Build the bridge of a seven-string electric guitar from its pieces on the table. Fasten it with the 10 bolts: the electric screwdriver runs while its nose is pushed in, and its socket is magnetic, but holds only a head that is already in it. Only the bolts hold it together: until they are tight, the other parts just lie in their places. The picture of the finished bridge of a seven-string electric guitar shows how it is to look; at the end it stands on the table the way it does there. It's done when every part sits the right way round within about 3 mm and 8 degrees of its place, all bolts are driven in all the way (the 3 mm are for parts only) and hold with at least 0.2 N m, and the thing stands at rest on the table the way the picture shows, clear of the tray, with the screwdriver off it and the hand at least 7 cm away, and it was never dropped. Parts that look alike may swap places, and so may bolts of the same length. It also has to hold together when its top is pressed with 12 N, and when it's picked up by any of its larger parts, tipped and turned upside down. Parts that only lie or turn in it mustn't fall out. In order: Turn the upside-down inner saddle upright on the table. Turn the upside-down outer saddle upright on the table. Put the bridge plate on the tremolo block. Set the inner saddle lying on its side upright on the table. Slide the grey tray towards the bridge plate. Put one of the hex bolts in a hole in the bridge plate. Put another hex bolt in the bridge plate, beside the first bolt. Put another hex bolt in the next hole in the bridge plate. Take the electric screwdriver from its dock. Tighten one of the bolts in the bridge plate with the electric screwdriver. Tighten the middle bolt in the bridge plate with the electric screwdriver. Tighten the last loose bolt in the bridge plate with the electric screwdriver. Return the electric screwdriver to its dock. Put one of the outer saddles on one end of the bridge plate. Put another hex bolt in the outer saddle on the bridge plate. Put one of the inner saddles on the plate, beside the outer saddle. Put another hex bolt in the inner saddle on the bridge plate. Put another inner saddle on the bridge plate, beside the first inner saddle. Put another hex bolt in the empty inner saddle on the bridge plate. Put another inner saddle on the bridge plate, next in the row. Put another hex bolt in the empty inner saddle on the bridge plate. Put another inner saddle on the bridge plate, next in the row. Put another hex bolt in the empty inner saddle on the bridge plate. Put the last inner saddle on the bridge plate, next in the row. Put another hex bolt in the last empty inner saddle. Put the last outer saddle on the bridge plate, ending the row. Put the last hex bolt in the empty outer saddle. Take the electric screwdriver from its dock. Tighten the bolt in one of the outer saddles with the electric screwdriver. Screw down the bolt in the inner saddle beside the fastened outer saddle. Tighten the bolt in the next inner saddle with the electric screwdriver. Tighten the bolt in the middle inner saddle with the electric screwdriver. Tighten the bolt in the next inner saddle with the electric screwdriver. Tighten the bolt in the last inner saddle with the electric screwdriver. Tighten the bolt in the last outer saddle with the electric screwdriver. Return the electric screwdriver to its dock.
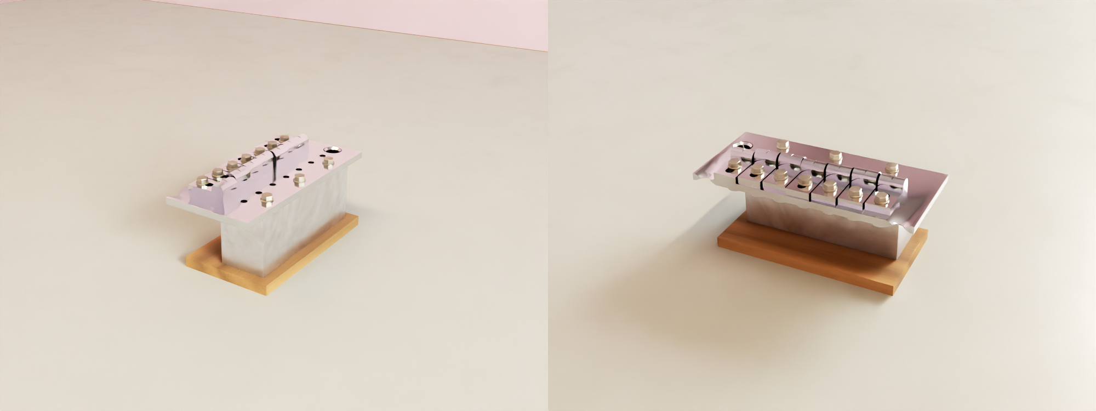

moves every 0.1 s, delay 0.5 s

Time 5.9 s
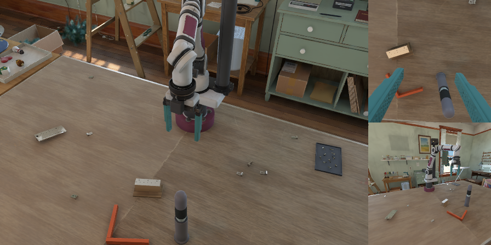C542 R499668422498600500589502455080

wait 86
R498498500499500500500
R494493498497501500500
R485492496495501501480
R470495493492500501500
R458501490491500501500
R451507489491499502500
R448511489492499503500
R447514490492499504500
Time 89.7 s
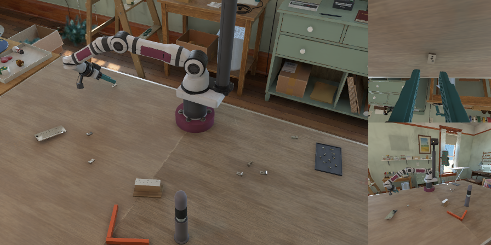C542 R409734582554570547431504572029

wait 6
R501503501
R501505502500499500500
R502508503
R503511503500499500500
R503511503
R503509503500499500500
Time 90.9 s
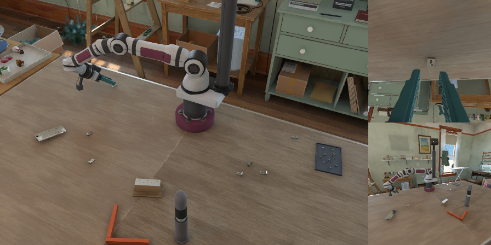C542 R409736582554570547433501575029

R502506502
R501504501
hold
R500503501500500500481
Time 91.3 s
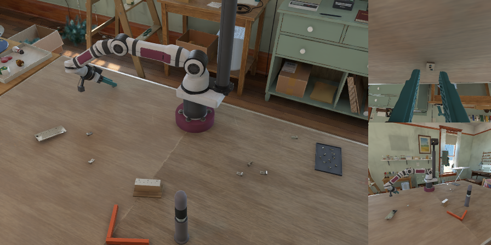C542 R410740583554569548433501574029

hold
hold
hold
hold
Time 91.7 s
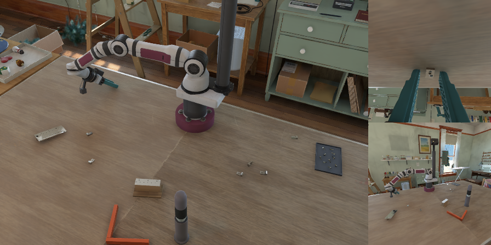C542 R411742584553569548432501573029

R500503501500500500497
hold
hold
hold
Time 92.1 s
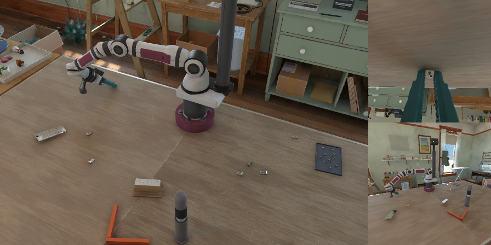C542 R411742584554569548432502573012

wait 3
R500500501
R500494501
R500487501497500501500
R501484500488502502500
R502488499478504504500
R502494498470504506500
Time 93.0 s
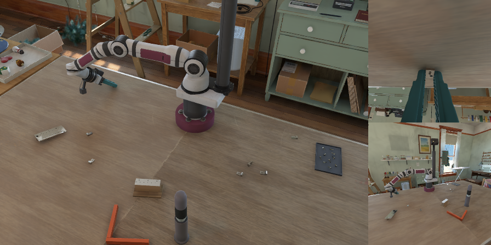C542 R411742584554569548432502574012

R502499497466502508500
R501501497465501511500
R500501497466500514500
R499501497467499517500
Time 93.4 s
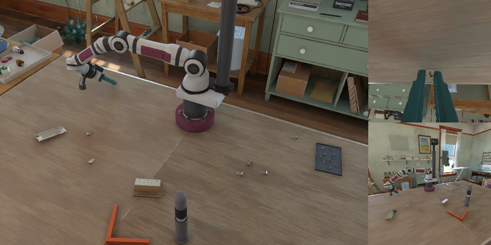C542 R411739584553571545432504573012

R499502498468498520500
R499502498470498522500
R498501498472499525500
R498501500474501527500
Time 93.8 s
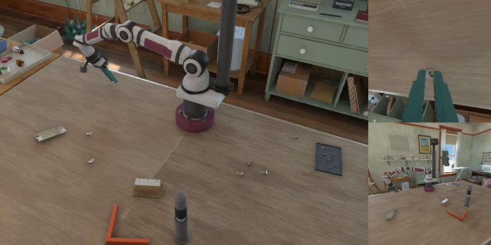C542 R412735583544590501433532567012

R498501501476502528500
R498501501479504529500
R498503501482506527500
R498506501487506522500
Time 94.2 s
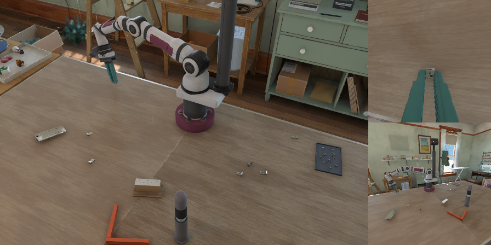C542 R412735582519590460420538547012

R499509501491505516500
R500510501
R500508500499501502500
R500505500
